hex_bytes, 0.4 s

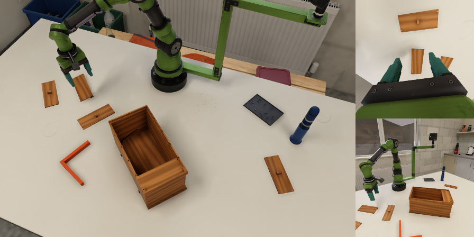R -384 862 811, 7 100 0, -76 5 -65, 72. Camera 1014, 1 82 58, 100 -1 0

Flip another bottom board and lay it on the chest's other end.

67682CBA082B7ABA503C5
